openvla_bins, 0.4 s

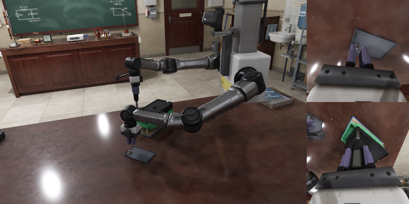R -109 -67 1428, 6 91 40, -20 -38 90, 29. L -118 219 1285, 5 92 38, 93 10 -36, 13. Base. Camera 779, -6 -91 -41

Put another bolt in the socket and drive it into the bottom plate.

128 126 127 128 128 128 1 128 130 126 120 79 102 38 128 128 128
